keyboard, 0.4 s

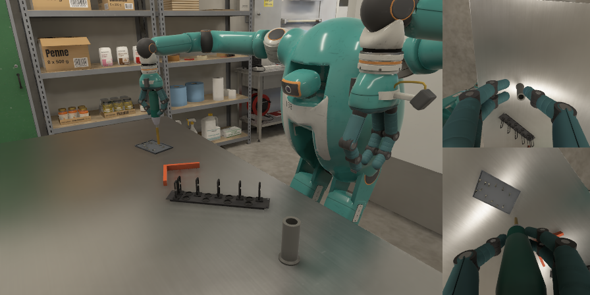R -264 312 1215, 3 100 0, 98 -3 -21, 26, tips 0 -22 144, 12 21 146, -12 22 146. L 235 218 494, 0 100 0, -85 0 -52, 22, tips 0 20 145, 12 -19 147, -12 -18 146. Base. Camera 1259, -1 36 93, 100 2 0

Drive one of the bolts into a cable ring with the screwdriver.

R> a29 f21 w31 k1 q10 x15
